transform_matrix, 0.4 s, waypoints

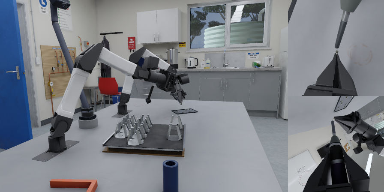R 412 190 180, 51 82 -26, -79 56 24, 33. L 444 303 88, 40 -50 -77, -91 -11 -40, 1. Camera 672 -941 344, -34 93 -16, 94 34 -3
right matrix: -0.346 -0.790 0.505 0.412 -0.085 0.563 0.822 0.190 -0.934 0.242 -0.262 0.180; gripper: 0.033
left matrix: -0.115 -0.909 0.400 0.444 -0.859 -0.111 -0.500 0.303 0.499 -0.401 -0.768 0.088; gripper: 0.001

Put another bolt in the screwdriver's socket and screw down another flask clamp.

right matrix: -0.346 -0.790 0.505 0.413 -0.085 0.563 0.822 0.191 -0.934 0.242 -0.262 0.181; gripper: 0.023
left matrix: -0.095 -0.911 0.402 0.445 -0.853 -0.133 -0.504 0.302 0.512 -0.391 -0.765 0.090; gripper: 0.000
